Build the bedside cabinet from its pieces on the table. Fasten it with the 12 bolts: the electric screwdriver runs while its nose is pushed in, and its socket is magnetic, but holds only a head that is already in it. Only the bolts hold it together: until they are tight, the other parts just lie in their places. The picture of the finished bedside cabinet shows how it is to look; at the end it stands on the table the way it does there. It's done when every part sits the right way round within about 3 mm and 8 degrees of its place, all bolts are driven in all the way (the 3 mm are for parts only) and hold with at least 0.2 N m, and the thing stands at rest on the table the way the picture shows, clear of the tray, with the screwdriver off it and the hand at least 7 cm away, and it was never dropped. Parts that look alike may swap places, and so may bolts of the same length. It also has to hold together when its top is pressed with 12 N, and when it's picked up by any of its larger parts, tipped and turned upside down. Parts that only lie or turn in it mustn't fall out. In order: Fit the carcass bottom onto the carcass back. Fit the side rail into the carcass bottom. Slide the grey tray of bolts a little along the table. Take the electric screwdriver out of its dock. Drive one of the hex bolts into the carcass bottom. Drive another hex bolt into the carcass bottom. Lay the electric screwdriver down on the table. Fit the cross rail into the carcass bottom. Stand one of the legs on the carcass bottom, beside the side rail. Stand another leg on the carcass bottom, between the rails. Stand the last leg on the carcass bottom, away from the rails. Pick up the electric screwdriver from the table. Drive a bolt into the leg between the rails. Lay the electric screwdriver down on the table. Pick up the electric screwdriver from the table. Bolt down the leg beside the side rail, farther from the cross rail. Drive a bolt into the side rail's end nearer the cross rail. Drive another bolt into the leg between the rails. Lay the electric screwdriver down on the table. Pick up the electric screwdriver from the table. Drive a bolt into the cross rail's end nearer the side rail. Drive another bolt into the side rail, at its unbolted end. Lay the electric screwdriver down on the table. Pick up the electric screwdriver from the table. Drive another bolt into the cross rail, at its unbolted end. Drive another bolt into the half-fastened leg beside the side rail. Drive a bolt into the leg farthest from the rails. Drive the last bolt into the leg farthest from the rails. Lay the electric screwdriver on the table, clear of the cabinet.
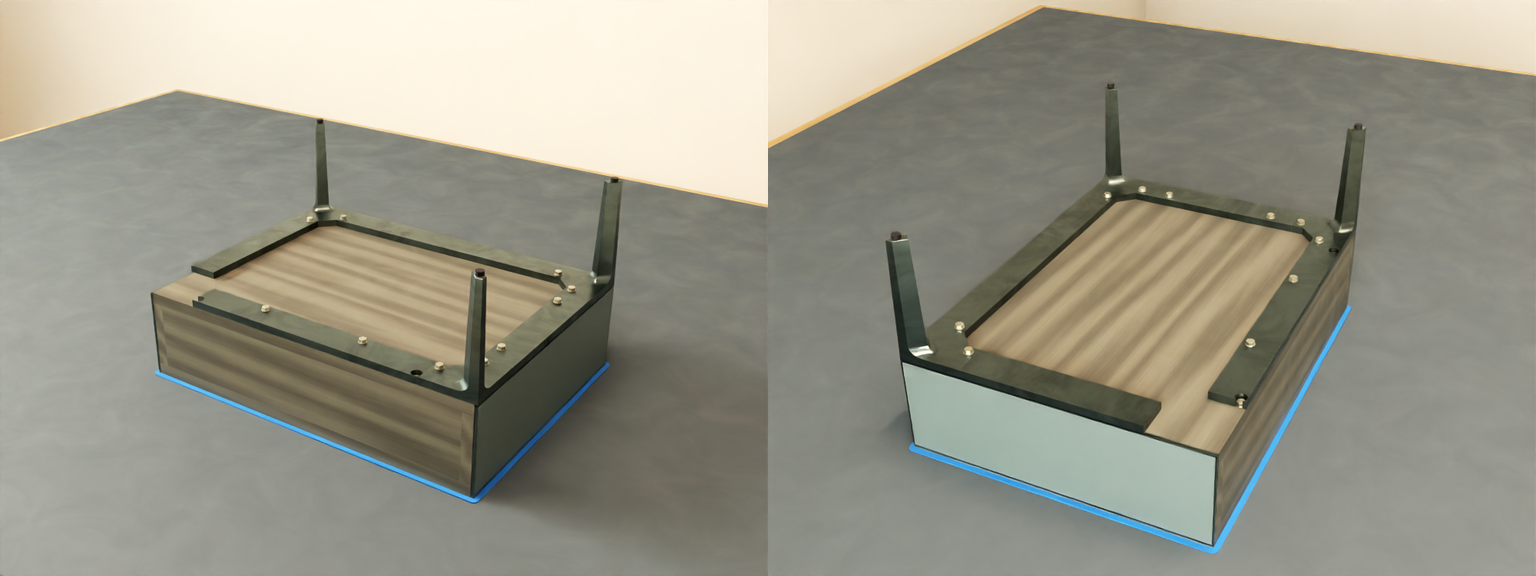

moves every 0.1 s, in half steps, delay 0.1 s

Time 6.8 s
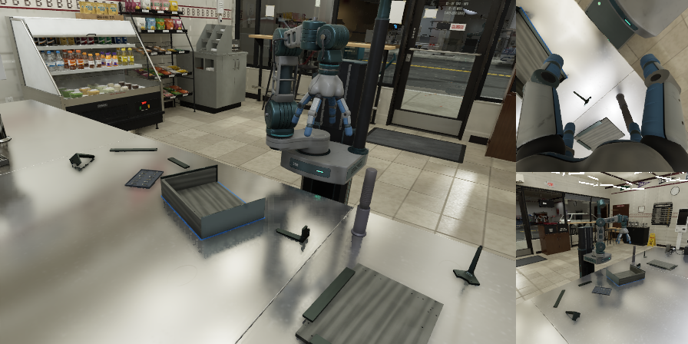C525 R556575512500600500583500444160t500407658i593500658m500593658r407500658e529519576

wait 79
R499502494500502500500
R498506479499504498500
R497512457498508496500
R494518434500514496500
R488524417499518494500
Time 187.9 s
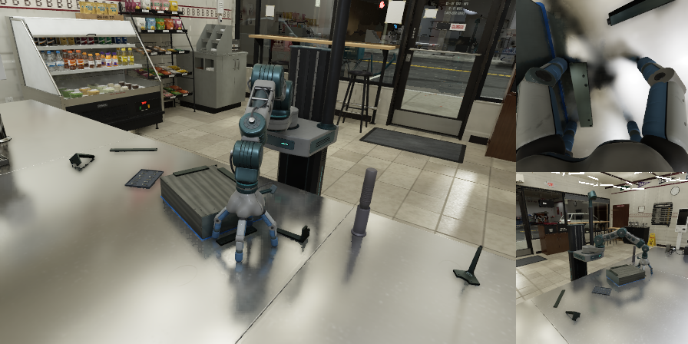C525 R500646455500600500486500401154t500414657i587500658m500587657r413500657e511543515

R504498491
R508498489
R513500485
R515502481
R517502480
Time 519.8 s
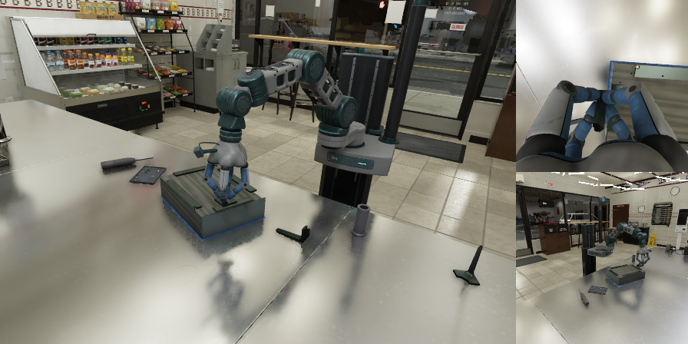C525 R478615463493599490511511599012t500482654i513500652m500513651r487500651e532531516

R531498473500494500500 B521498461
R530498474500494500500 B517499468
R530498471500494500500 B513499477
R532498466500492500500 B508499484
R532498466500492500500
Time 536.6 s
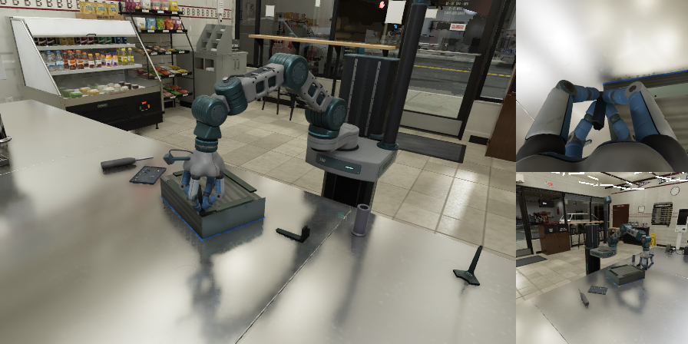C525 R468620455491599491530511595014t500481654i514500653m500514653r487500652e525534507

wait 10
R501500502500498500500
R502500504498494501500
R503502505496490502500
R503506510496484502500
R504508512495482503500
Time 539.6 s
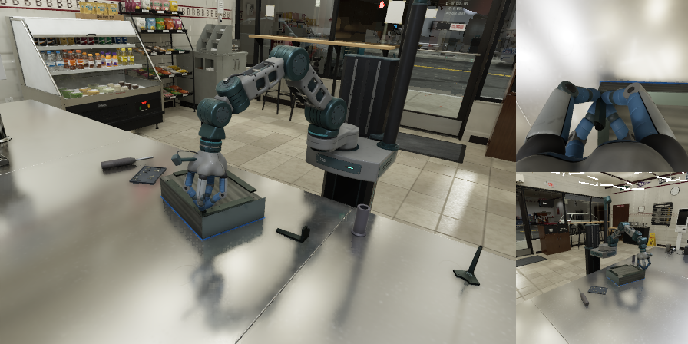C525 R470622459490598485512516598006t500483654i511500652m500509651r491500651e526529512

R500508496i491499495r506499497
Ri491499495m500495497r506499497
Ri491499495r506499497
R502508499i491499495m501495497r506499497
Ri491499495m501495497r506499497
Ri491499494r505499497
Rt500506497i491499495m501495498r505499498
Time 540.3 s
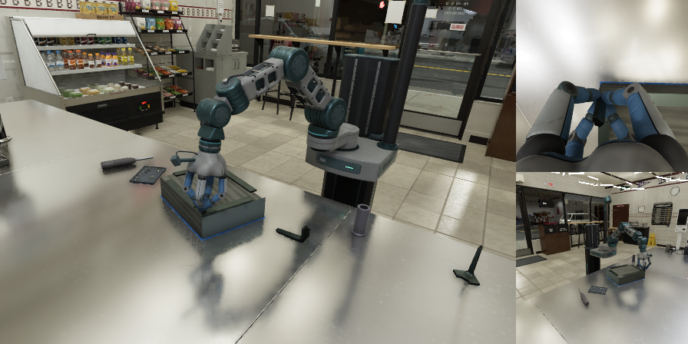C525 R469623459490598485513516598006t500484654i511500652m500509651r491500651e526530512

Ri491498495m501495498r505498498
Ri491498495m501495498r505498498
Ri491498495m501495498r506498497
Ri491498495m501495498r506498497
Ri491498495m501495498r506498497
Ri490498495m501495498r506498497
Ri490498494m501495497r505498497
Ri490498494m501495497r505498497
Ri491498494m501496497r505498497
Rt500503499i496499498m501498499r502499499
R502506499t500499500i501500500m500501500r499500500
Rt500497500i503500500m500503500r497500500
R502504499t500495500i504500500m500505501r495500500
Rt500485501i516500502m500519503r480500503
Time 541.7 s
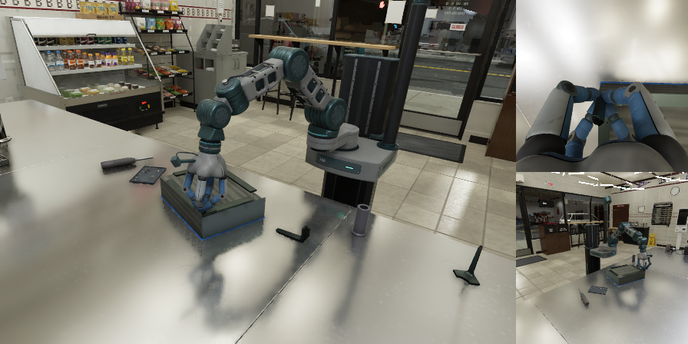C525 R469623459491598485513516598013t500480654i515500653m500512652r489500651e526530512

Rt500480503i525500504m500525505r475500505
Rt500485503i521500504m500521504r478500505
Rm500513503r487500503
hold
Rt500499500i502500501m500504501r496500501
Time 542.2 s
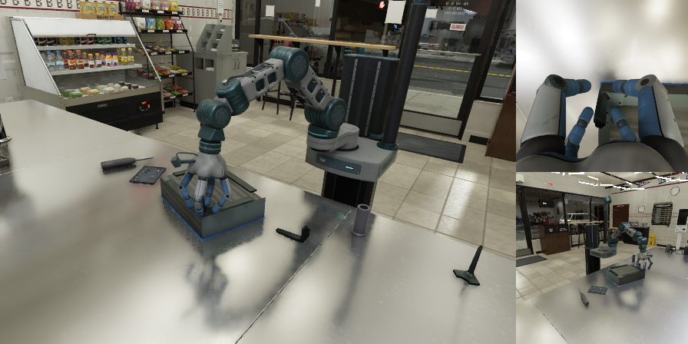C525 R470623459491598485512516598056t500462657i538500657m500537657r463500657e526530512

R500494500t500487500i513500500m500514500r486500500
R499486503t500488500i511500500m500512500r488500500
R499476503500490500500t500490500i511500500m500511500r489500500
R499472503500476500500t500489500i513500500m500513500r487500500
R500474500500462500500
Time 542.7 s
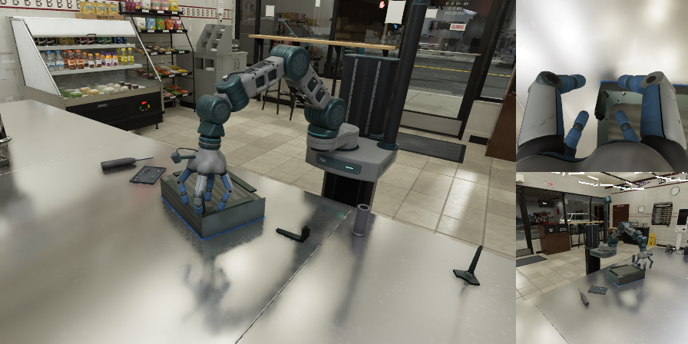C525 R469619459492598484504516599086t500447657i552500657m500552657r448500657e526528513

R499476498500452500500t500493500
R497480499500454500500i503500500
R500484500500462500500
R501490502500476500500
R501496502500490500500
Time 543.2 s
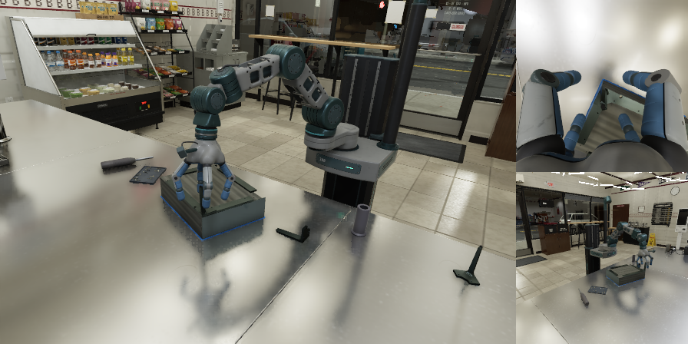C525 R470614459497598483469516594100t500440657i559500657m500559657r441500657e523529515

hold
hold
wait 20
R499500498500502500500t500501500i499500500m500499500r501500500
R498500496502512499500t500505500i493500500m500493500r507500500
R497500495504524498500t500510499i484500498m500484498r516500498
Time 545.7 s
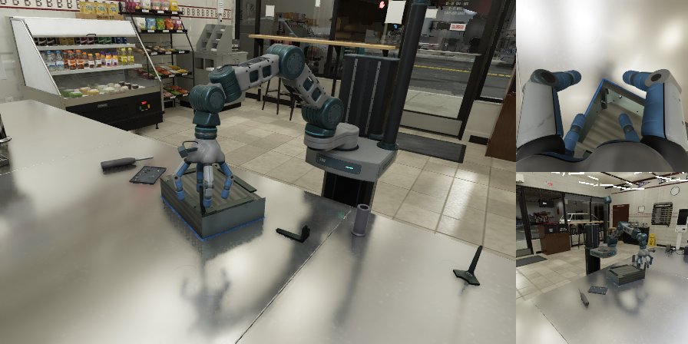C525 R469614459497598483470516594099t500441657i559500657m500559657r441500657e523529515

R499500494504536498500t500516498i476500496m500476496r524500496
R500500496505544497500t500500501i502500500m500502500r498500500
R500502500505546497500t500495501
R500506500504542500500t500506501i499500502m500499502r501500502
R497516499503530501500t500512500i489500501m500489501r511500501
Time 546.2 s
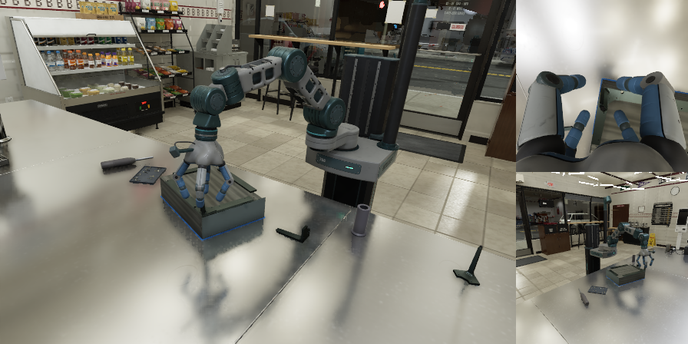C525 R469614458495599488506512599084t500447658i551500657m500551657r449500657e525530511

R499528498503518501500t500512499i489500500m500488500r512500500
R499534498t500512500i488500500m500488500r512500500
R502530499t500504499i496500499m500496499r504500499
R502520499t500508498i489500497m500489497r511500497
R500512500t500513495i481500493m500481493r519500493
